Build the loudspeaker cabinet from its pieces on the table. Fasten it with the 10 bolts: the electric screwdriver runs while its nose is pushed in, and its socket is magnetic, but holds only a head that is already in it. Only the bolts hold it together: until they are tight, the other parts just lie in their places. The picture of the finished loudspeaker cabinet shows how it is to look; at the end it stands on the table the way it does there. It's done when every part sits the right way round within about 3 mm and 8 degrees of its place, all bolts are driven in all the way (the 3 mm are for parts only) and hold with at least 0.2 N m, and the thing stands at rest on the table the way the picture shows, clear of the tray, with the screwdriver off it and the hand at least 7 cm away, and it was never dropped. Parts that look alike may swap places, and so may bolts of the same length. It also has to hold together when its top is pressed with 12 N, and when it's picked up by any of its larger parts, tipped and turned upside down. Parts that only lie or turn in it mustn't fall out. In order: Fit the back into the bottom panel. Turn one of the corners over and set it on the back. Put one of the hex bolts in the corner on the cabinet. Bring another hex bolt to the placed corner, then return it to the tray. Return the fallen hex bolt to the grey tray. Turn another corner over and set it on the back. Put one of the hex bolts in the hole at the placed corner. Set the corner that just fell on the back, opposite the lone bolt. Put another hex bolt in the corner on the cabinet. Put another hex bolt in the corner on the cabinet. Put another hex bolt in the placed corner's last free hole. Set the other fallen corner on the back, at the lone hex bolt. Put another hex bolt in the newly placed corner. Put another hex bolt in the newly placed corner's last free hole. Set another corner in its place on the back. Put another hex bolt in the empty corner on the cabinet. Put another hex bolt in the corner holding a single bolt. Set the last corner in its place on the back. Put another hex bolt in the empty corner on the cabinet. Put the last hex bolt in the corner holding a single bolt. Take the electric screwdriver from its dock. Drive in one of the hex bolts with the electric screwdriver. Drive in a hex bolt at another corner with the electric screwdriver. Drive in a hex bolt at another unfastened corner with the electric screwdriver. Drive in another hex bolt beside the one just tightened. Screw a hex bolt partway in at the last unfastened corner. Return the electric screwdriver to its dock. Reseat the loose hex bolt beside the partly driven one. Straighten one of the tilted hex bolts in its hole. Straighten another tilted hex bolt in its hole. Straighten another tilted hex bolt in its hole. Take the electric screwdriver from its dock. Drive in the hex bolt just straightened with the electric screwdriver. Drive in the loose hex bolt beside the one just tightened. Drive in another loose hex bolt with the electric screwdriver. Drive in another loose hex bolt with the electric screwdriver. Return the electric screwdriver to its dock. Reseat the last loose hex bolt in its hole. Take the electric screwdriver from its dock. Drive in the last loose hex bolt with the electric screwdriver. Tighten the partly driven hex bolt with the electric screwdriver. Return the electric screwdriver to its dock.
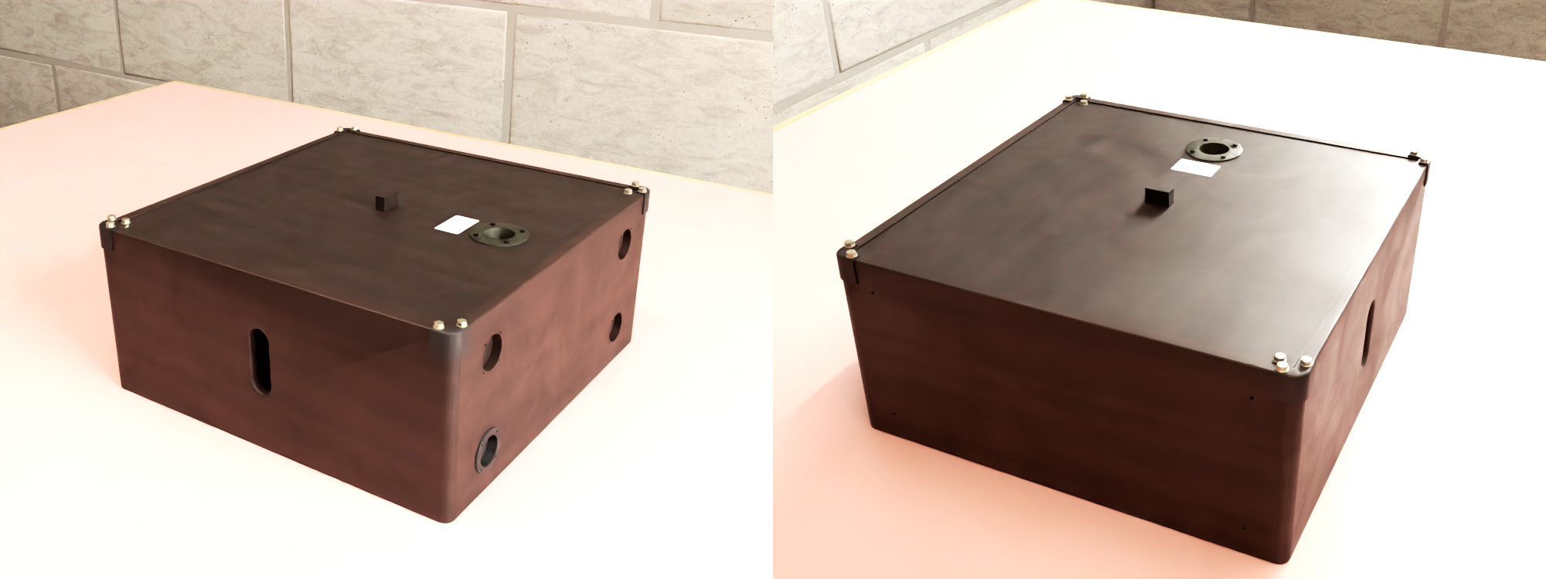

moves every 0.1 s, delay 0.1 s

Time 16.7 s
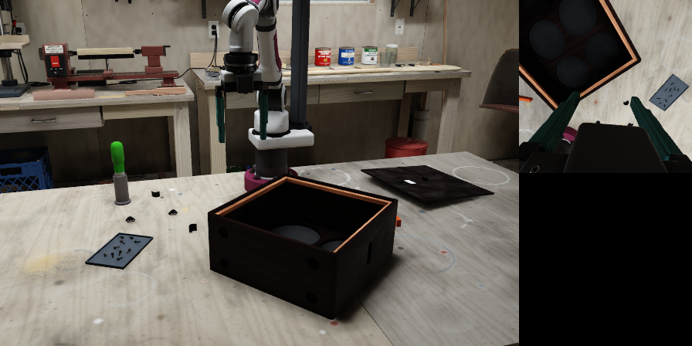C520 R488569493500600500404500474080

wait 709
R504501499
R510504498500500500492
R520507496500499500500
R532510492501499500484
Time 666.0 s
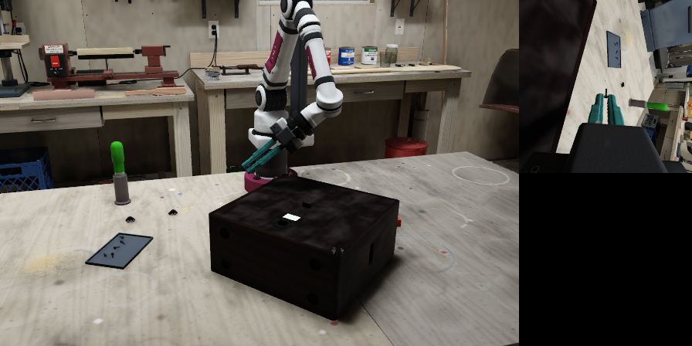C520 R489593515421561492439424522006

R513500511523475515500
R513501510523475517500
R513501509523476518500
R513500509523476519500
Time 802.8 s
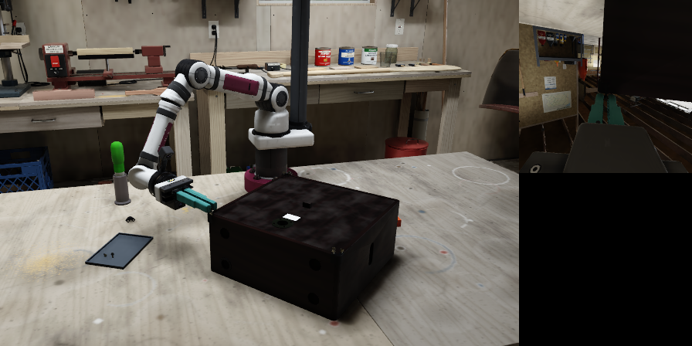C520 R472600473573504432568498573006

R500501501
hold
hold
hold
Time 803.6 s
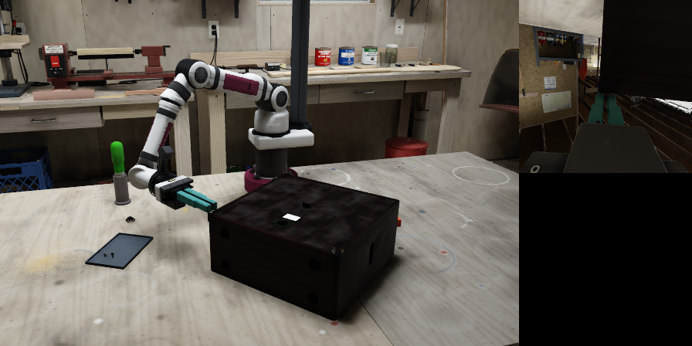C520 R472600473573504432568498573006

R501501501
R501501501
hold
hold
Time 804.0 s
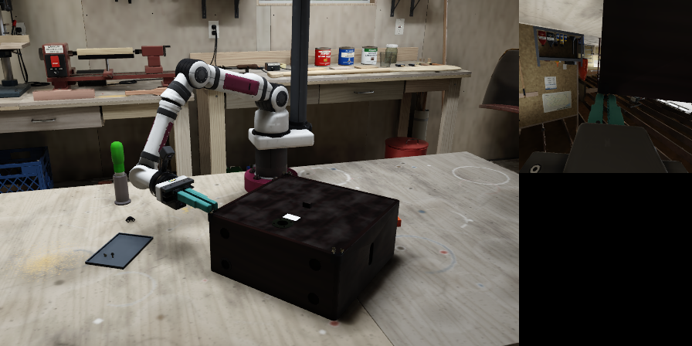C520 R472600473573504432568498573006

hold
hold
hold
hold
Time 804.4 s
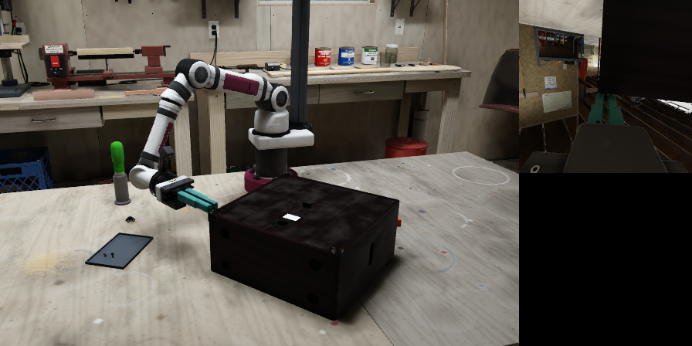C520 R472600473573504432568498573006

hold
R500501501
hold
R500502501500499500514
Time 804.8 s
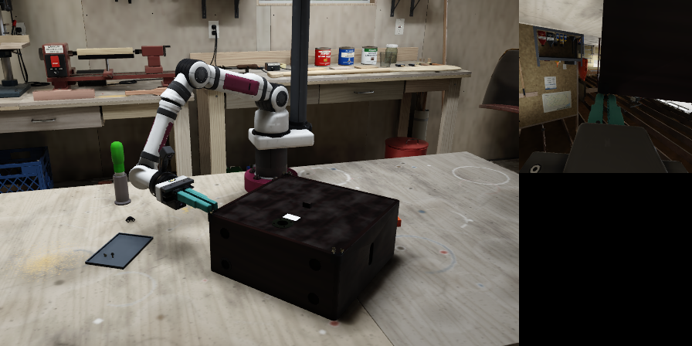C520 R472600473573504432568498573006

hold
R500501501501500500505
R500500500
hold
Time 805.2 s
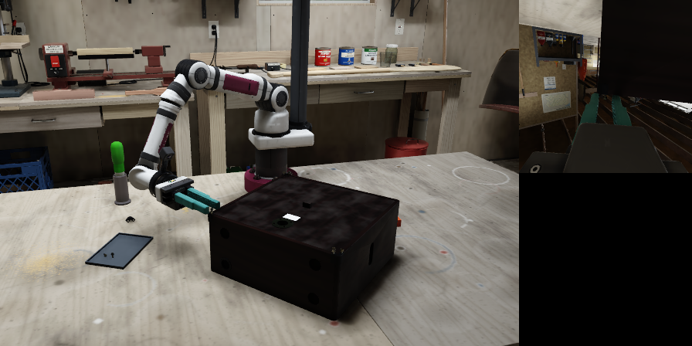C520 R472600474573504432568498573017

hold
hold
hold
hold
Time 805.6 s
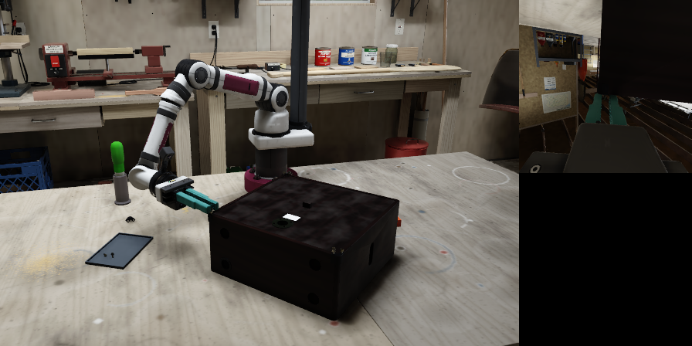C520 R472601474573504432568498573011

hold
hold
hold
hold
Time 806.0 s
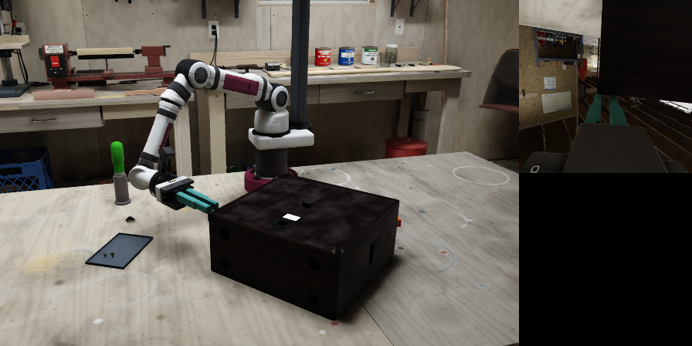C520 R472601474573504432568498573011

hold
hold
hold
hold
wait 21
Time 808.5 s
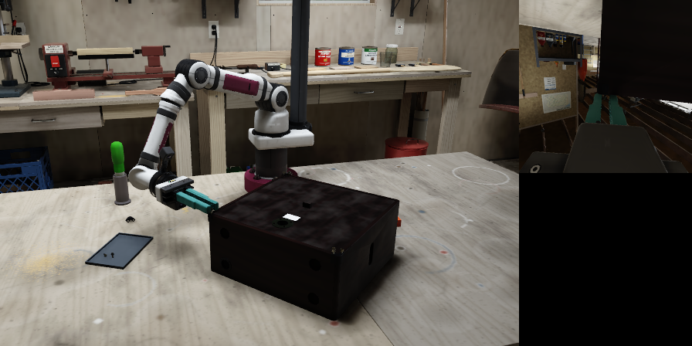C520 R472601474573504432568498573011

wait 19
R500498500
R499496500
R498491502
R496486504500500501505
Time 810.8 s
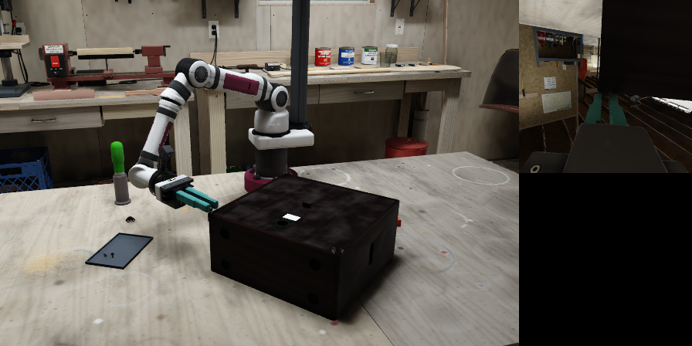C520 R472599474573504432568497573011

R492487506502502504500
R488493508505504509508
R481502512511507516500
R473510517516510522506
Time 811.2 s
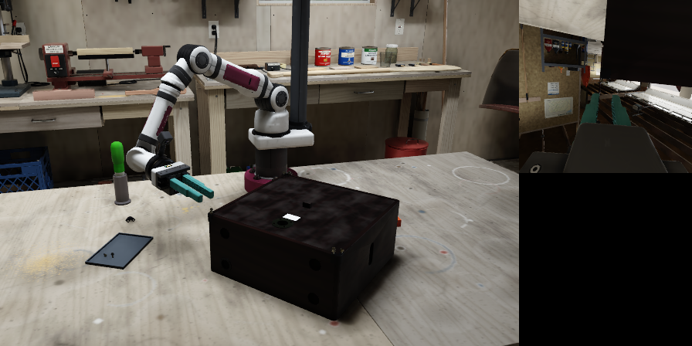C520 R468595477569515429571500570019

R468517521520512526500
R465522523523512529505
R463524526526511529500
R462524529528511528500
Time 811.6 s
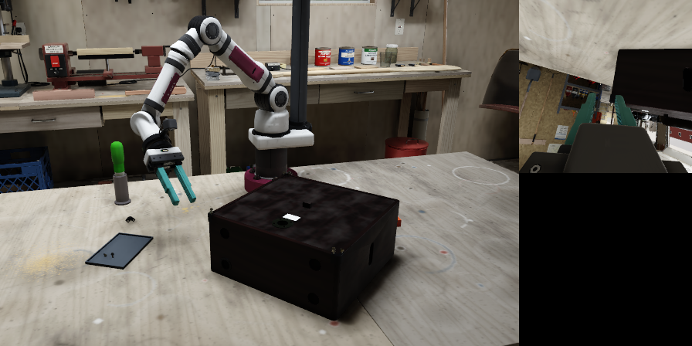C520 R454603486543559431580511559030

R461522530529511527500
R460520530531511526500
R463520531533510524500
R466520532534509523505
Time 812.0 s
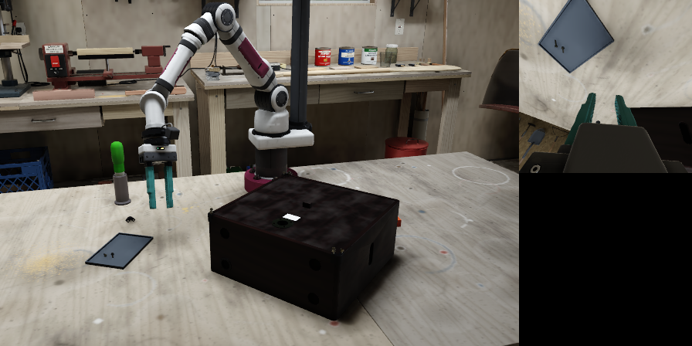C520 R437613500505592461583517552030

R466519533534509521500
R464518535536509519500
R465518536538510516497
R467517536538510514500
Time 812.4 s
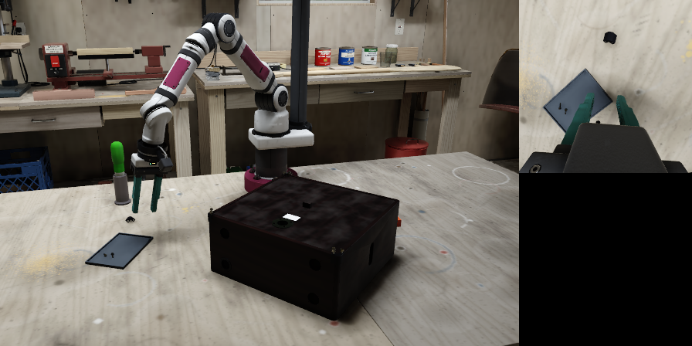C520 R423621515477597511585514550035

R472517535537509512500
R476517532535509510500
R483515525527507507500
R490512518518505504500
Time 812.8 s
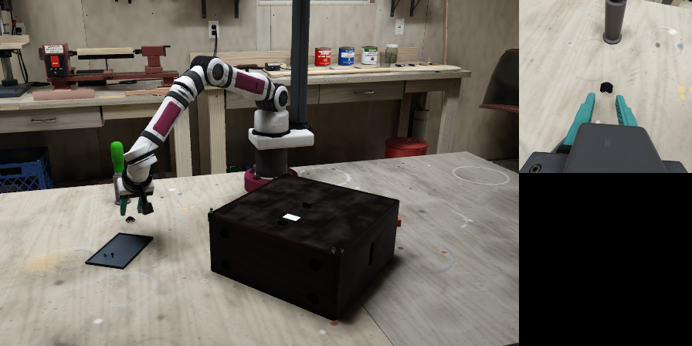C520 R411628529470574560590502543032

R495508510510502502500
hold
R500501501501500501500
hold
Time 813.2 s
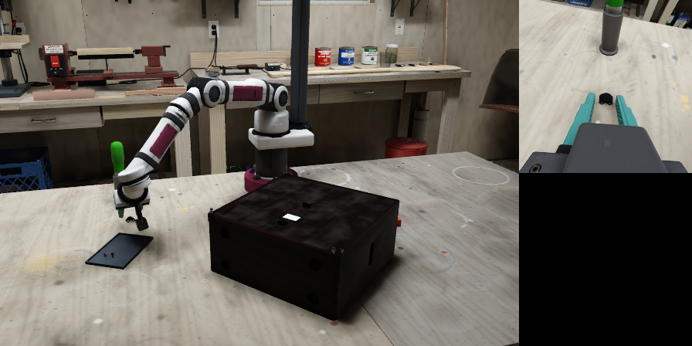C520 R409631533470565569592499540032

hold
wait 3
R500501500
R499502501
R499504502
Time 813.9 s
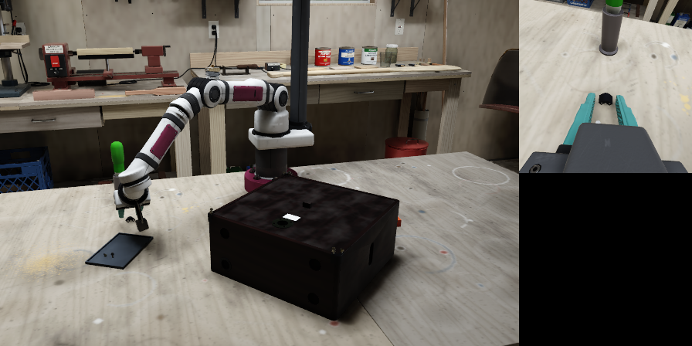C520 R409631533470565570592500540032

R500505502
R500505502501499500500
R499505502
R499505502
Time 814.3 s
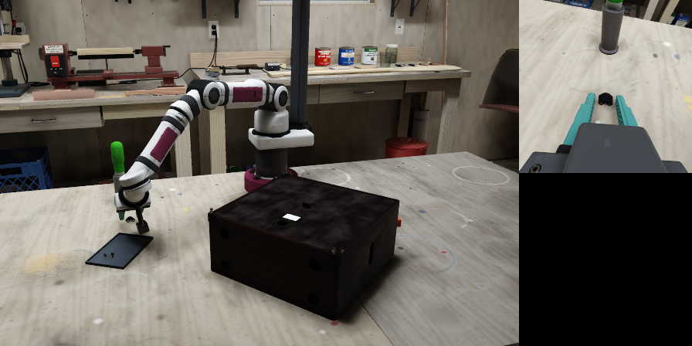C520 R409633534469565570591499541032

R500505502
R500505502
R500504501
R501503500
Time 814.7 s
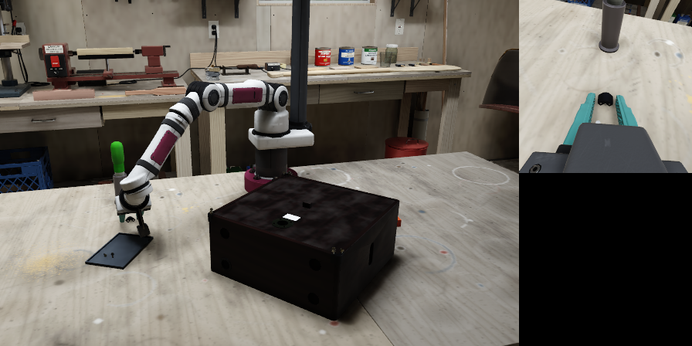C520 R409635535469564570591499541032

R500503499
R500504499
R500500500
hold
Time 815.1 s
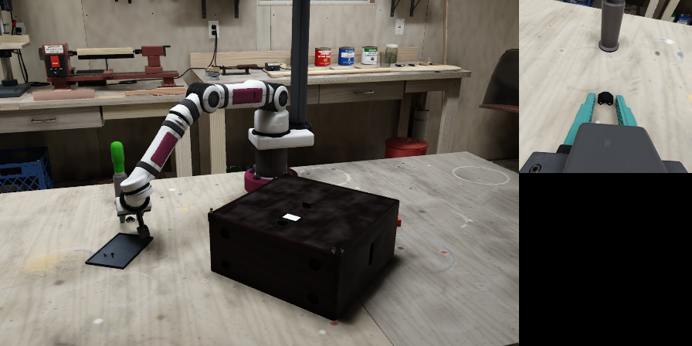C520 R409636534469564570591500540032

hold
hold
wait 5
R501499500
R501498500
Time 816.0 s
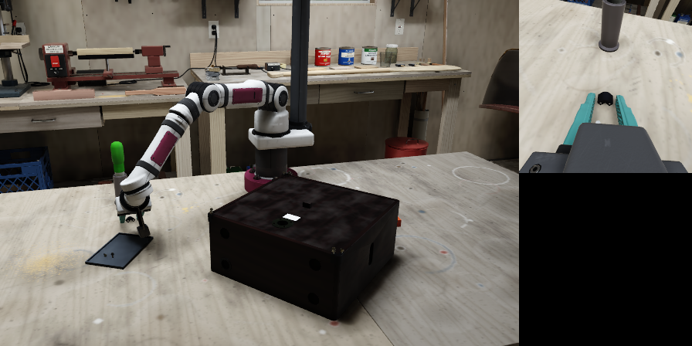C520 R409636535469564570591499541032

hold
R500499499
hold
R499500500
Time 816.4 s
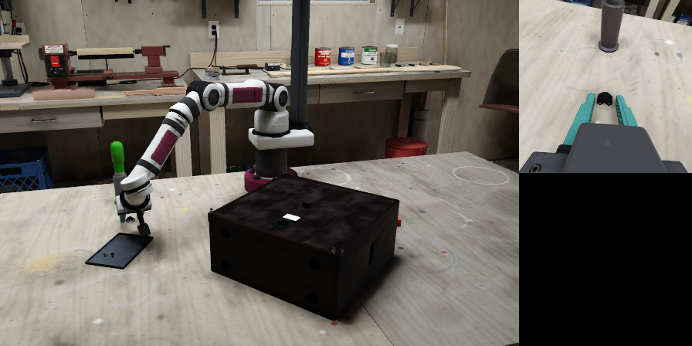C520 R409635534469565570591499541032

R499502501
R500502501
hold
hold
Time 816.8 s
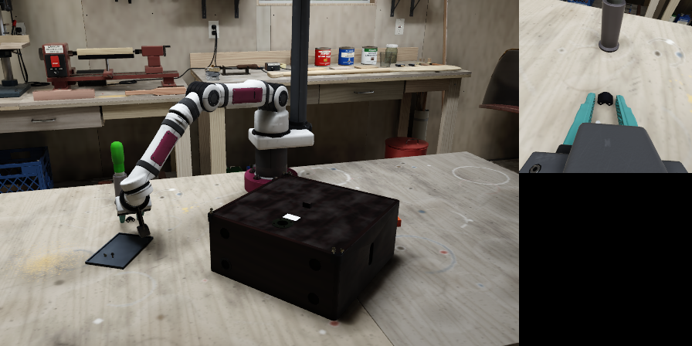C520 R409635535469565570591499541032

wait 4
R500498499
R500497499
R500498500
hold
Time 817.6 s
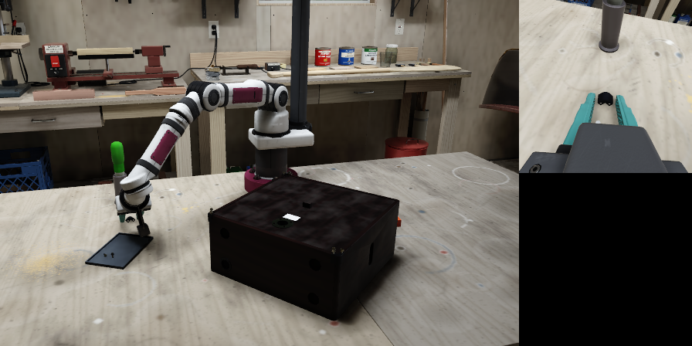C520 R409635534469565570591499541032

R500501500
hold
R500502499
hold
